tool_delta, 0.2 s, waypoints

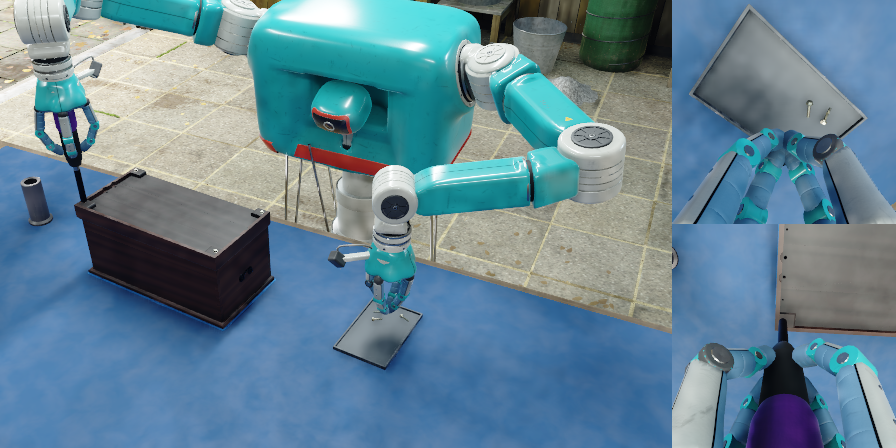R -442 574 1073, 1 100 -2, 32 -2 -95, 22, tips 0 -18 122, 18 0 122, 0 18 122, -18 0 122. L 89 779 910, 0 100 0, -84 0 55, 0, tips 0 6 124, 6 0 125, 0 -4 125, -5 0 125. Base. Camera 837, 0 56 83, 100 0 0

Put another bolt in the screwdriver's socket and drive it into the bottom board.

R499499508501501500485t500524486i467494475m501469477r534494475 L501500499500500500501t500483490i474500482m500525483r525500483 B500500500
